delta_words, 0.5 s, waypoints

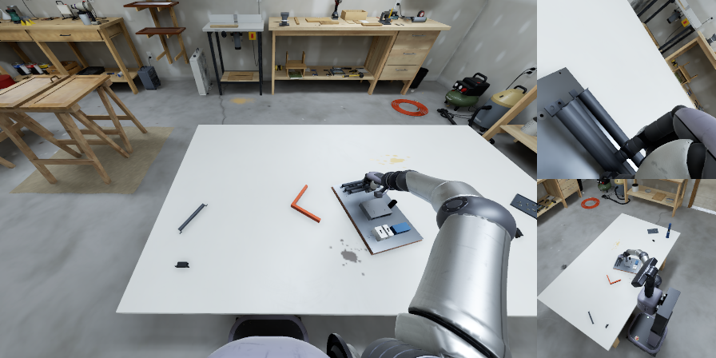R 409 620 475, 0 100 6, -25 -6 97, 3, tips 13 28 104, 13 50 106, 5 37 56, -9 35 50. Base. Head 0 50. Camera 1435, 0 76 65, 100 0 0

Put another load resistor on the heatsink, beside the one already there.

R left 1 down 12 close 3t500505498i501495499m500500500r500500501 B500500500
